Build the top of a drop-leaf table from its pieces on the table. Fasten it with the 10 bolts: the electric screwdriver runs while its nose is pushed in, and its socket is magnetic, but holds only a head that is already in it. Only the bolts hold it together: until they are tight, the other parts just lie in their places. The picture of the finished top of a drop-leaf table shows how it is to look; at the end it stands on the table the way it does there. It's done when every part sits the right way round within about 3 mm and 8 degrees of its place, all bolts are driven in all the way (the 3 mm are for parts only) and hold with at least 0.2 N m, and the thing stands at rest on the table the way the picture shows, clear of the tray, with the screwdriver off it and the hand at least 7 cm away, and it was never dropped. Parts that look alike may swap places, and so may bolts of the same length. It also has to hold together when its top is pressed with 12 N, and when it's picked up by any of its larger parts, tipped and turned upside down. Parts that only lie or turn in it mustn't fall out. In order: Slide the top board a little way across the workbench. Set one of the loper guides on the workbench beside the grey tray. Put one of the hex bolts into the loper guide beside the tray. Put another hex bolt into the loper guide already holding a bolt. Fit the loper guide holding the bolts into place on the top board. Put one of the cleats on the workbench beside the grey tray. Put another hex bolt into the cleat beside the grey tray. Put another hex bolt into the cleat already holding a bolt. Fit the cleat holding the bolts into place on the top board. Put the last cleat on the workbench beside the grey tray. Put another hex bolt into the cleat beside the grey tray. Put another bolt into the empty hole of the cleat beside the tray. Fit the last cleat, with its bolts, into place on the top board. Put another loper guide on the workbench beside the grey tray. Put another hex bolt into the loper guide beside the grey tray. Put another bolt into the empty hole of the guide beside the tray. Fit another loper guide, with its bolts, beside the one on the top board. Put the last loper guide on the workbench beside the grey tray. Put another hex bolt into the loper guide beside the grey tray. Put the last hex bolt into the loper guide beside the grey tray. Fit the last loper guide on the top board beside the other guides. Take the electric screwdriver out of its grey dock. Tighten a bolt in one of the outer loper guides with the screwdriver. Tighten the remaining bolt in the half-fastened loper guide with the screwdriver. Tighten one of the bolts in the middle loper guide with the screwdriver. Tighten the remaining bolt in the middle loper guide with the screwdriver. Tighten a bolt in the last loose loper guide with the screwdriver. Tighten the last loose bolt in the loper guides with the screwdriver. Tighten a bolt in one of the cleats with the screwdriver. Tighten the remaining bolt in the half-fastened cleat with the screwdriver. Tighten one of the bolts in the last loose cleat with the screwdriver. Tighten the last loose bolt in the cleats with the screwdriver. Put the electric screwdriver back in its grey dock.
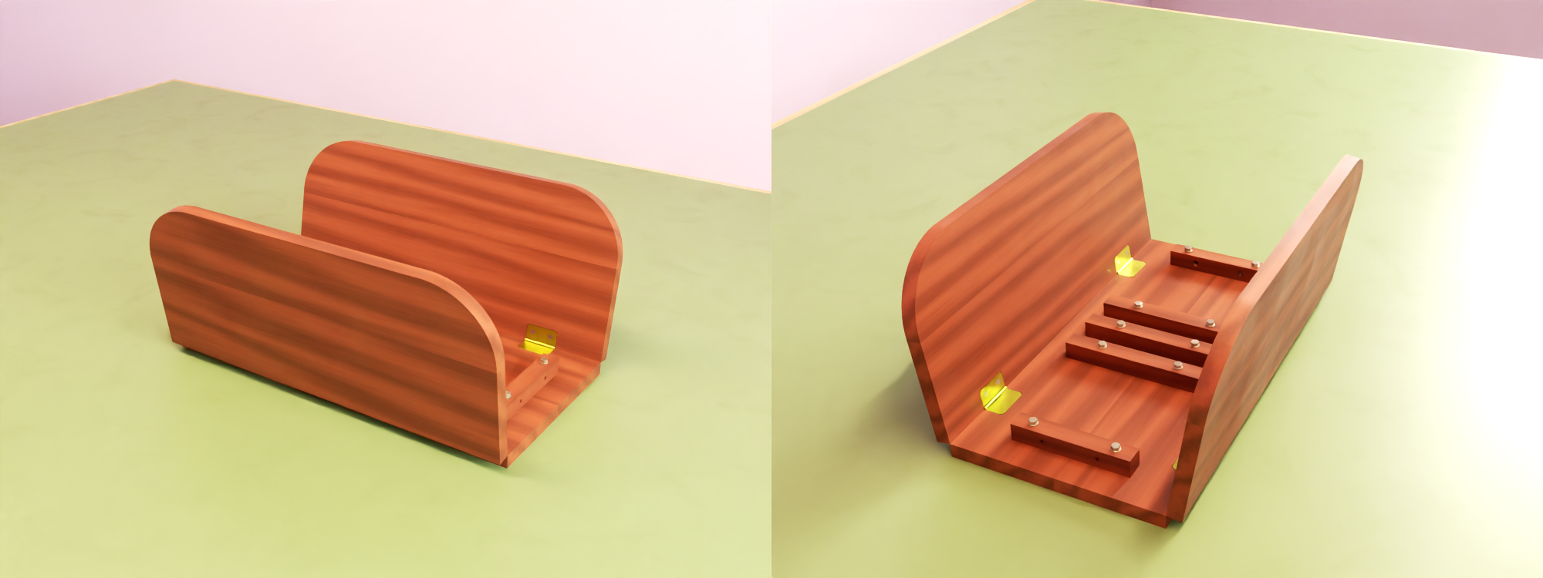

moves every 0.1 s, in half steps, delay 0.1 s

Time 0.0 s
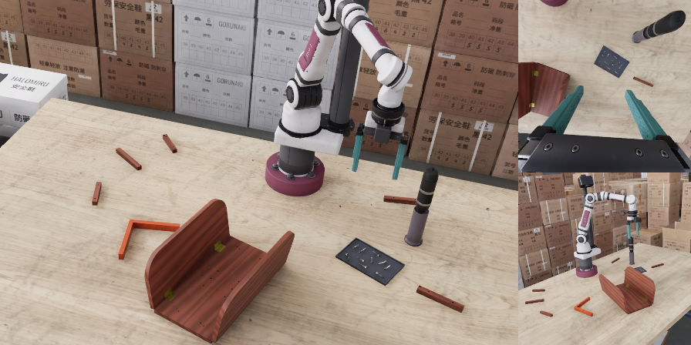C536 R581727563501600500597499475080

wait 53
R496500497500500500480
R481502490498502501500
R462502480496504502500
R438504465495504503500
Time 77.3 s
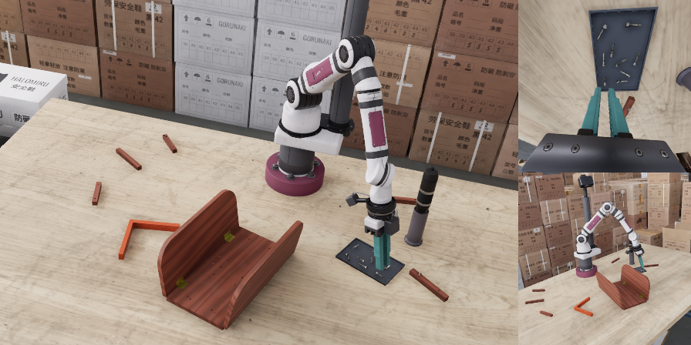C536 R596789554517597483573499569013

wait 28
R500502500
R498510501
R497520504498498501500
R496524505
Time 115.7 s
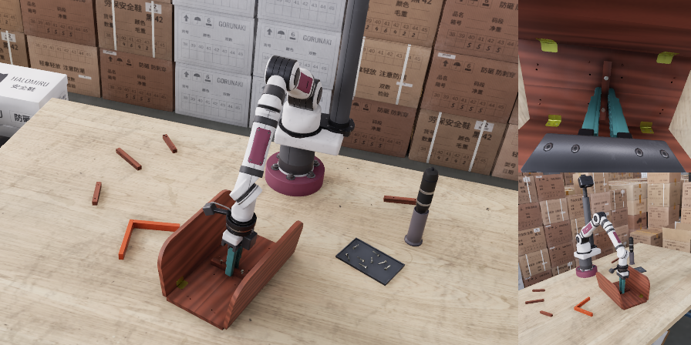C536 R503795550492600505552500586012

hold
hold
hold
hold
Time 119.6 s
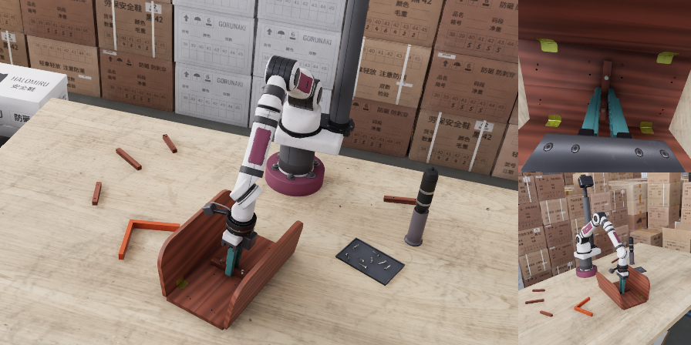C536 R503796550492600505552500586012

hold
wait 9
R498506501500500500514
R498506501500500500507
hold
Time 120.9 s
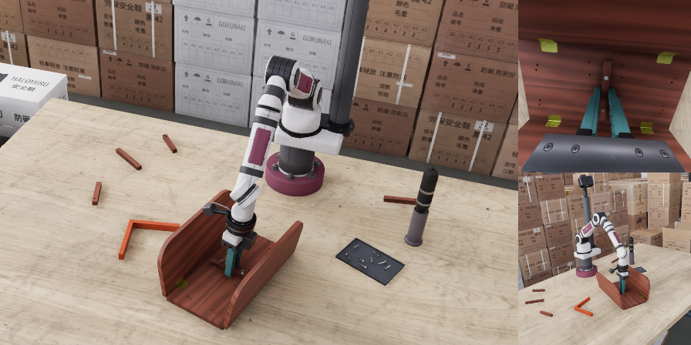C536 R503796550492600505552500585022

hold
hold
R500498500
R500494500
R500482500
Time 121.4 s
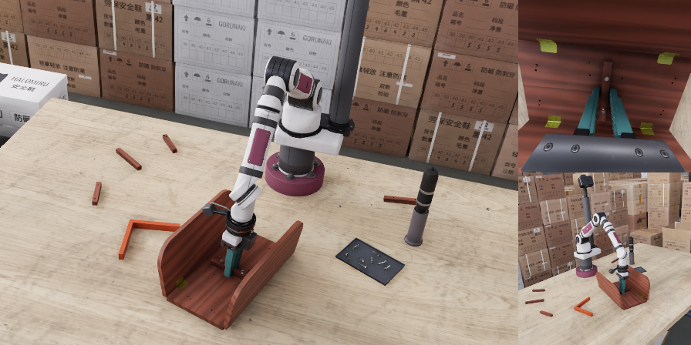C536 R503796550492600505552500586019

R500472500
R500456500
R499442503
R494422510500502500500
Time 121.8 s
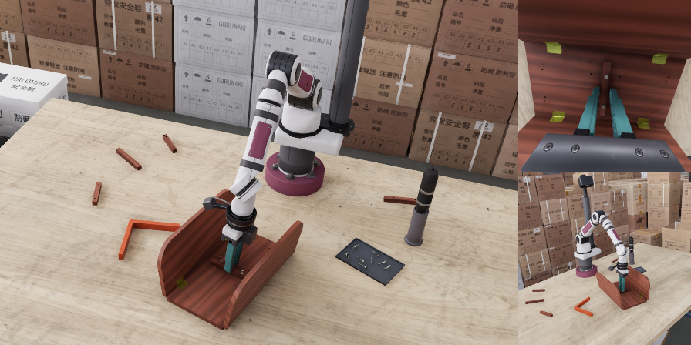C536 R503790550492600505552500586019

R488406520
R480402534500504500500
R472406549502506499507
R462420564501508497500
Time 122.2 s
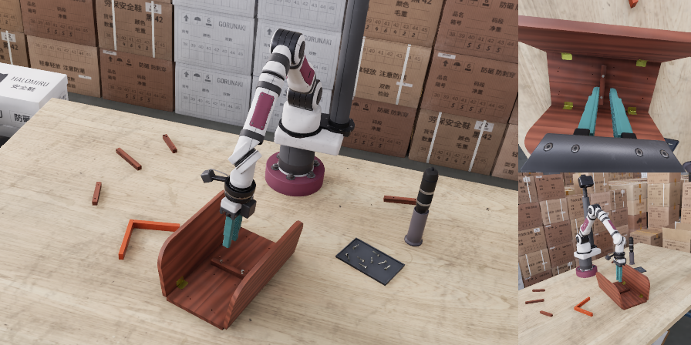C536 R501772554492600504553501585019

R456436574501510497500
R450452584502512499500
R446466590500512500500
R442480595500512500500
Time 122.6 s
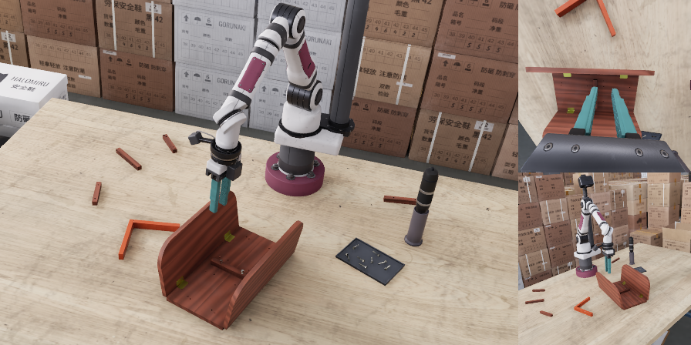C536 R492758569493600503559501581026

R441490597502512499500
R443500597502512499500
R444508594502512499500
R442512595502512499500
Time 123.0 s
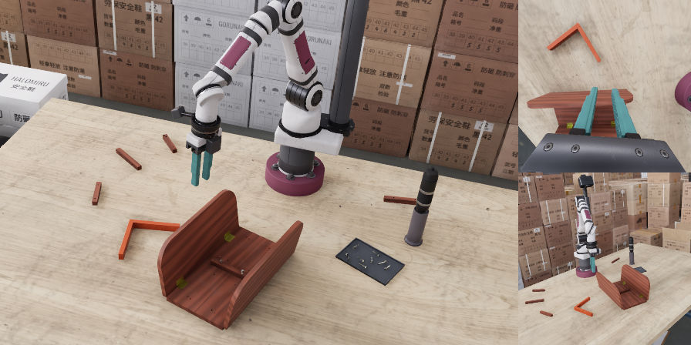C536 R482755585495600502564502577026

R441516597502512499500
R441522597502512499500
R443526597501512502500
R445530596501512502500
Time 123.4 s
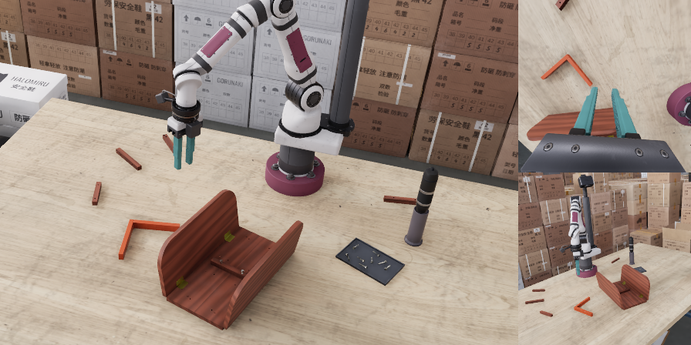C536 R468758607497600502571501570026

R445530596502512499500
R444532591502512499500
R444534591501512502500
R444538591501512502500
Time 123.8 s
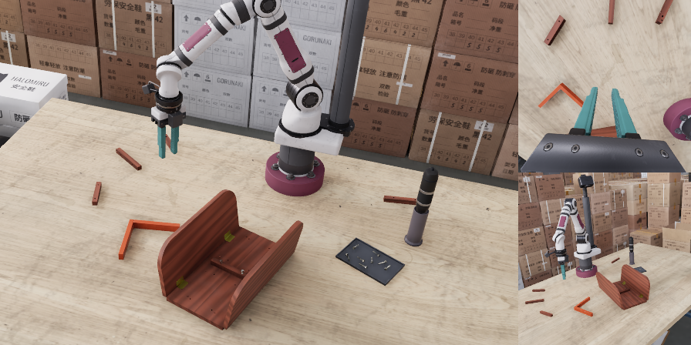C536 R457765626498600501577501564026

R444538591502512499500
R444542589502512499500
R444544591501512502500
R446546590501512502500
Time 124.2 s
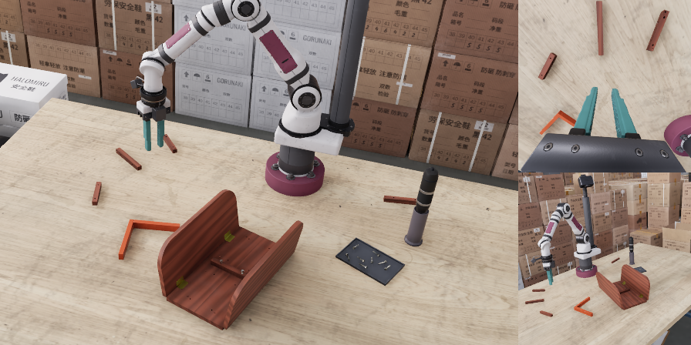C536 R445772644500600500582500557026

R445546588501512502500
R445546584501510502500
R449544582501510502500
R455538572502508499500
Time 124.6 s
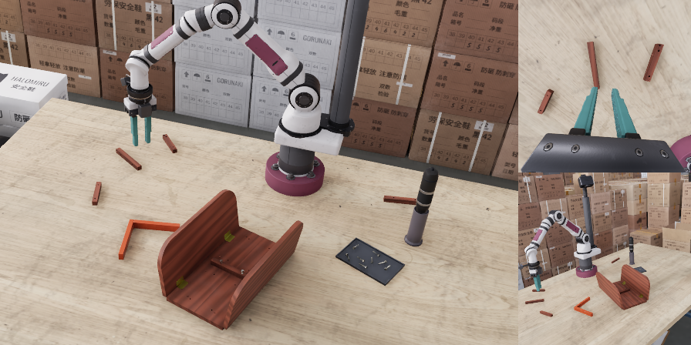C536 R434782662500600500586500551026

R461532559503508501500
R473524542501506502500
R485516526
R491508514
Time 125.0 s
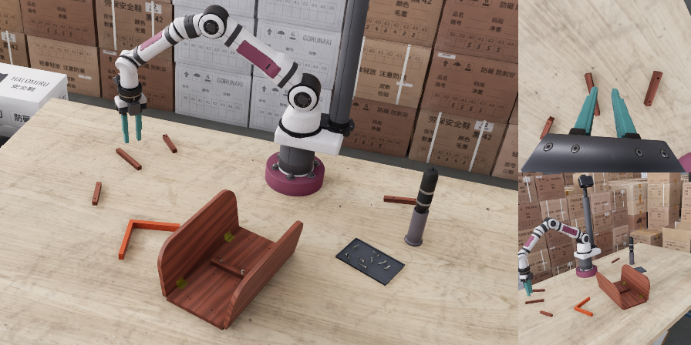C536 R426788674501600500589499546026

hold
hold
hold
hold
hold
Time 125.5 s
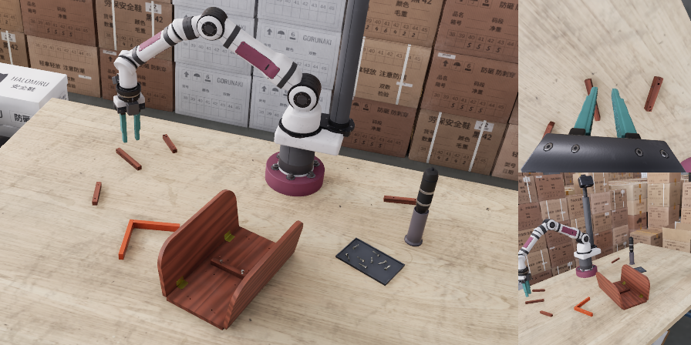C536 R425789676500600500589500546026

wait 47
R505500502
R517498507
R536494517
R565492529
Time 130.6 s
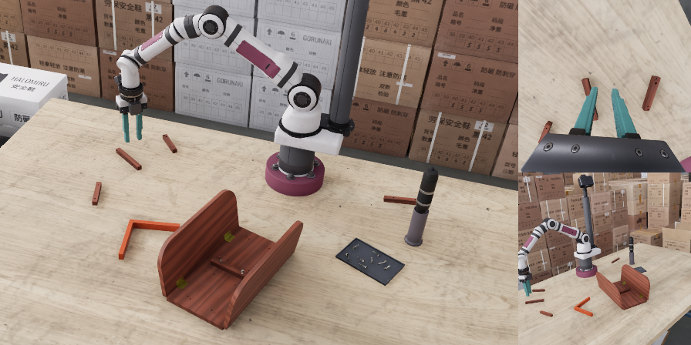C536 R428789676500600500589500546026

R588492537502502499500
R596496539
R591502538
R564510527
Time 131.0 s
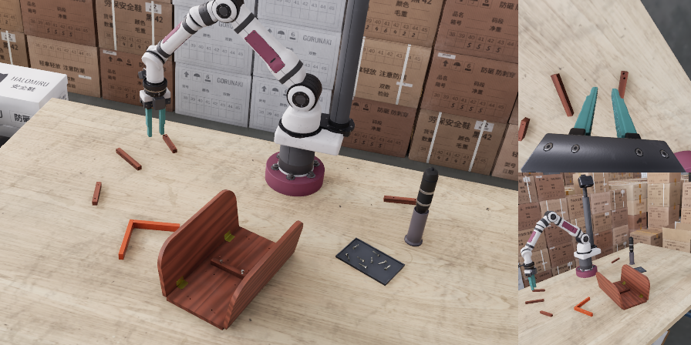C536 R445788684499600500589501545026

R538512516
R517512507
R506508503
hold
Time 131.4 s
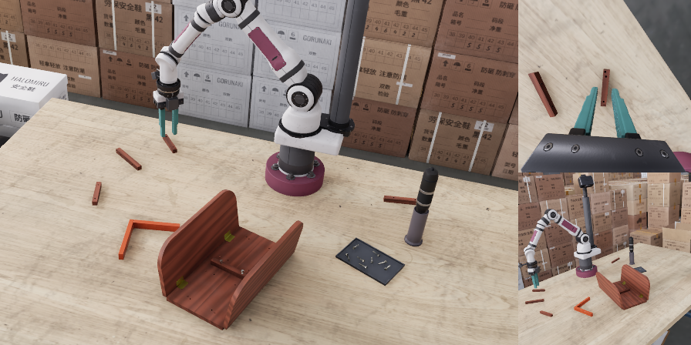C536 R452790687500600500589500545026

hold
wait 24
R502502499
R503510496
R503522494
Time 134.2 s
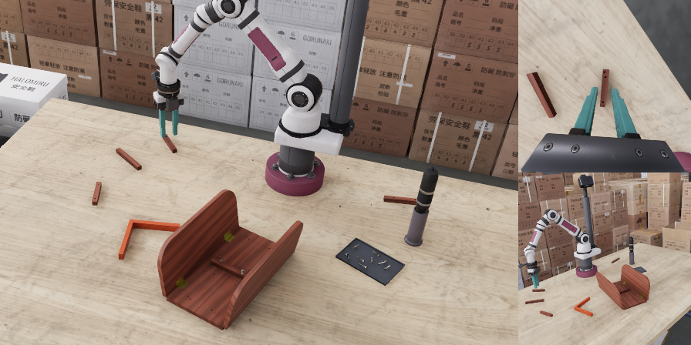C536 R452790687500600501589500545026

R502528492
R503528494
R501524497
R500518500
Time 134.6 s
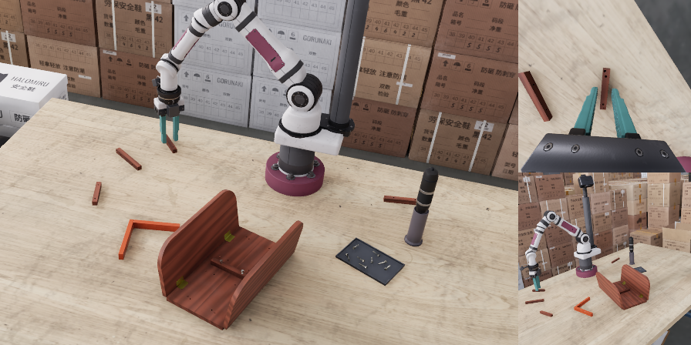C536 R453796686500600501589499545026

hold
R500502500
R500500500500498500474
hold
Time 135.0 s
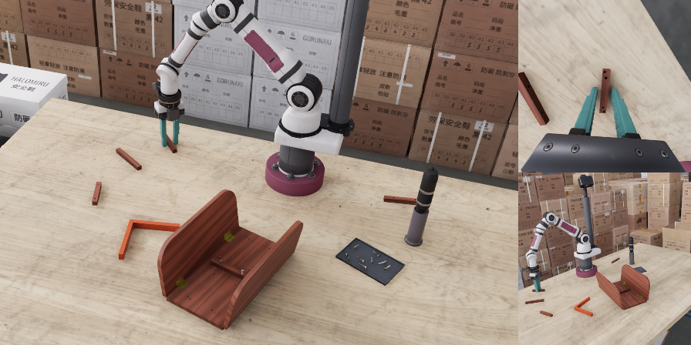C536 R453798686500600501589499545026

hold
hold
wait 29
R500496500
R502488499
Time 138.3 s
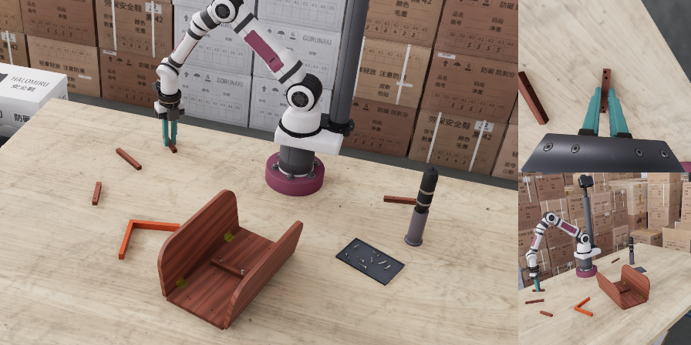C536 R453798686500600501589499546012

R507478496
R509466488
R512454464
R511444440
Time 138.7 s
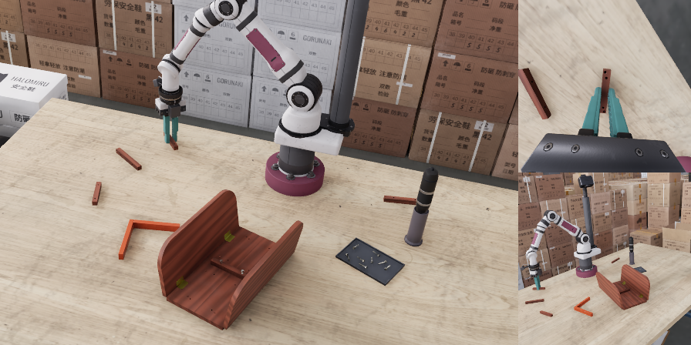C536 R454795685500600501589500546012

R505442420
R498444408497498499500
R495448398
R497454393497498499500
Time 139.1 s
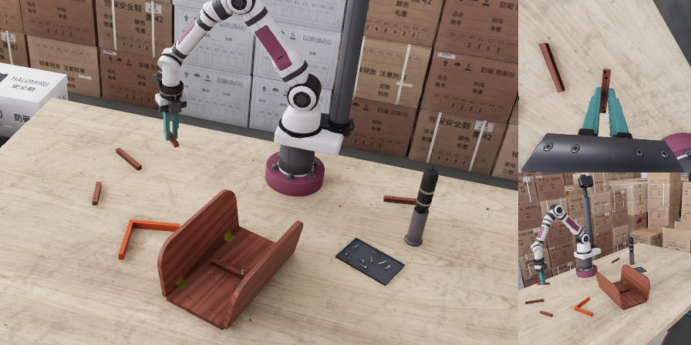C536 R455782670500600502589500546012

R499458392496498497500
R502462394
R506464392497498499500
R510466392
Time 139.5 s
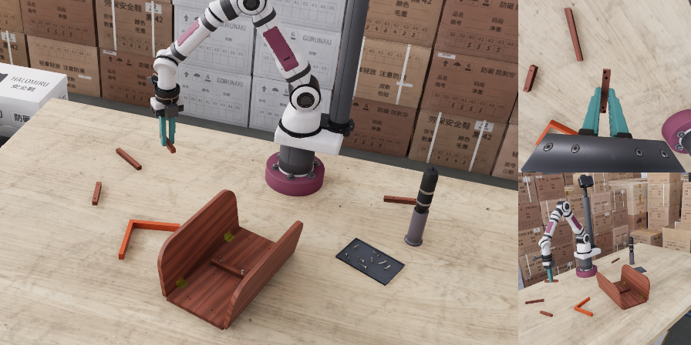C536 R455773648500600502588499547012

R515468392497498499500
R520472394
R525474394497496499500
R529474394
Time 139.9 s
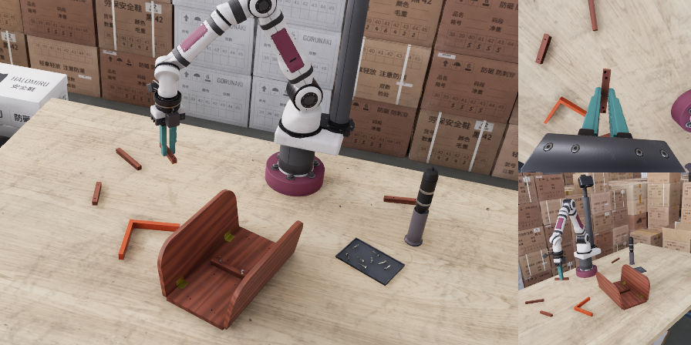C536 R458767629500600502587499549012

R536476394
R542476396496498497500
R547478398
R554480401497498499500
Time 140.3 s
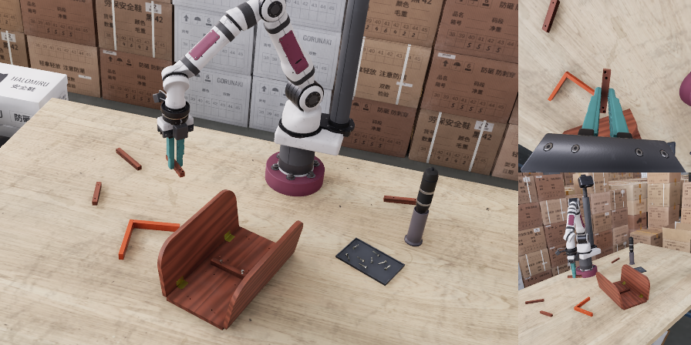C536 R466761605500600502586499550012

R560482404497498499500
R564482407
R567484409496498497500
R574488413499498498500
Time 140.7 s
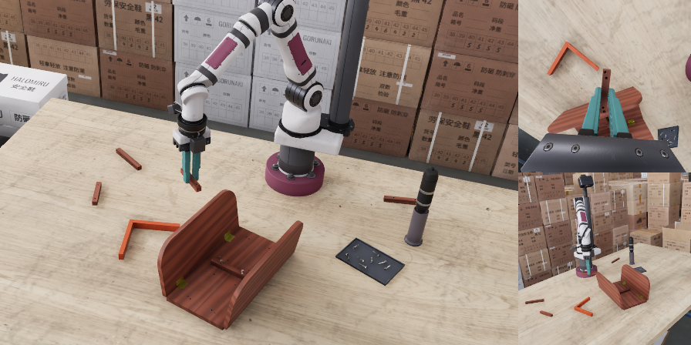C536 R477757586499600502586500552012

R579490419499496498500
R584490423
R588490428496498497500
R590490431
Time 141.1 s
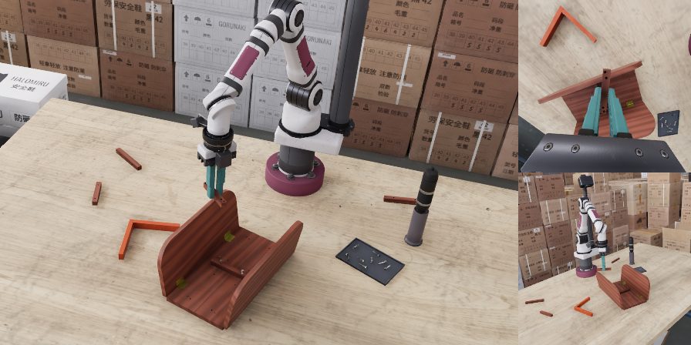C536 R493754569499600502585500553012

R596490437498498496500
R600492442499498498500
R603496447499498498500
R603498451
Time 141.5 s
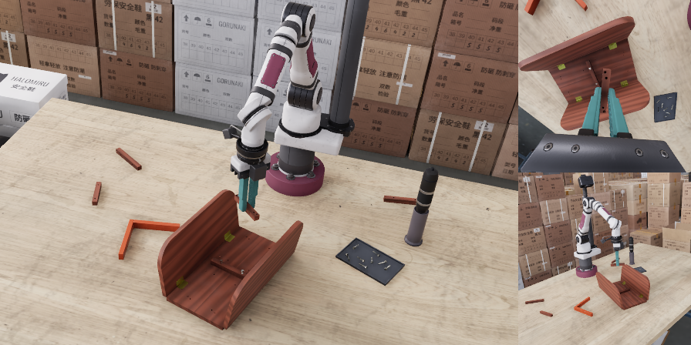C536 R513752557499600501584500554012

R606502457498498496500
R607504463
R608504469499498498500
R610504477499498498500
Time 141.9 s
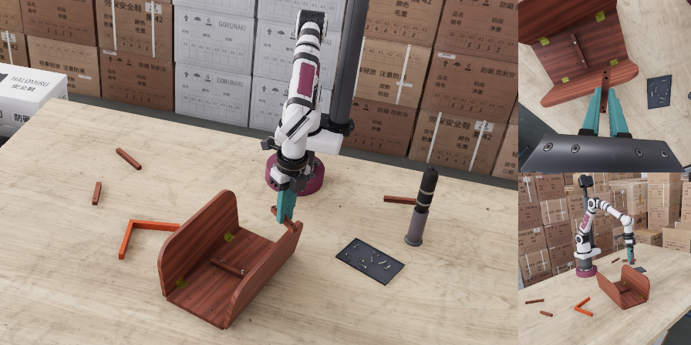C536 R534752548499600501583500556012

R612506481
R614510484498498496500
R614514489500496496500
R613516494
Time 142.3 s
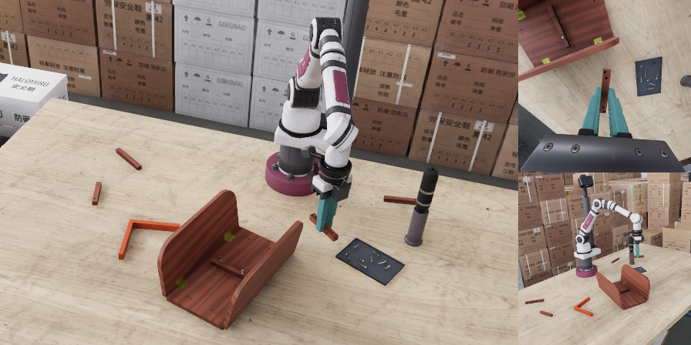C536 R557753544499600501582501557012

R612518501
R613520507499498498500
R613524512
R611526516
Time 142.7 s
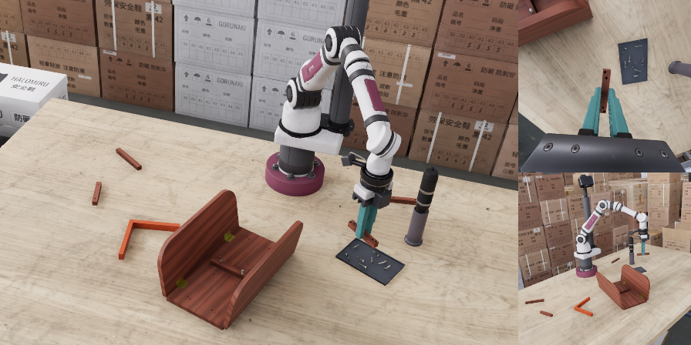C536 R580757545499600501581500558012

R608532519501498497500
R607536522
R604544524
R601552523498498496500
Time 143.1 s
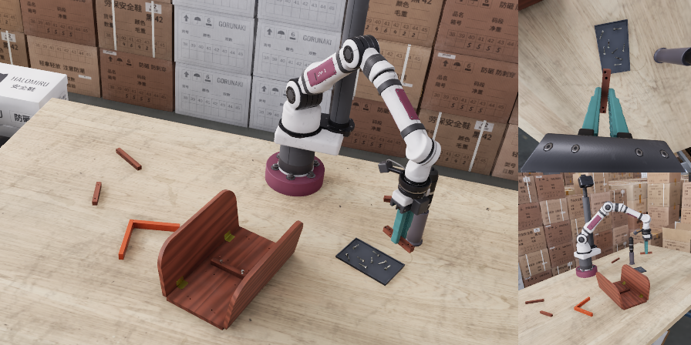C536 R602763549499600502581500559012

R595562524
R588572521
R578584515501498497500
R566588508
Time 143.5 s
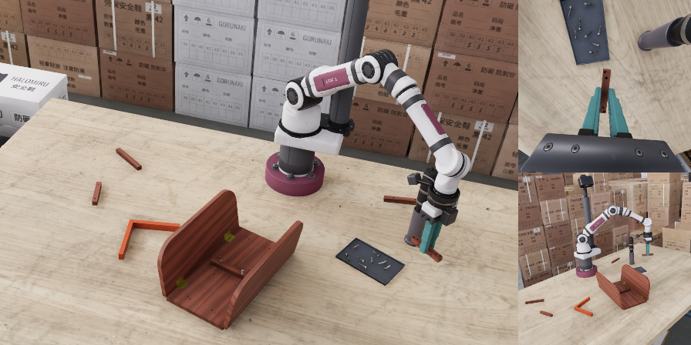C536 R621775553499600501580500560012

R547586500
R531578495
R517558493
R507534496
